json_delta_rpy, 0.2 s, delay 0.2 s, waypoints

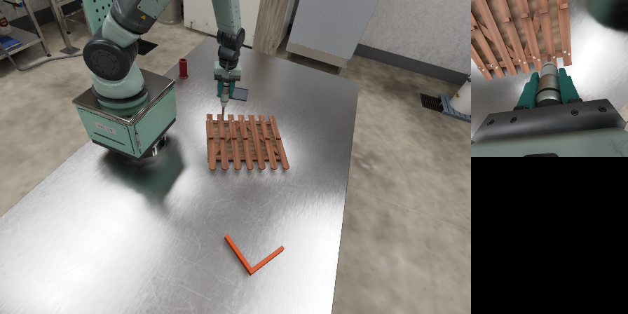R 244 243 166, 0 1 -100, -89 -47 0, 33. Camera 527 -560 773, -16 64 -75, 92 37 12

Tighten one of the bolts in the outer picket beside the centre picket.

{"arm": {"position": {"x": 0.2, "y": 0.0, "z": -7.2}, "rotation": {"roll": 0.0, "pitch": -0.1, "yaw": 0.0}, "grip": 0.25}}
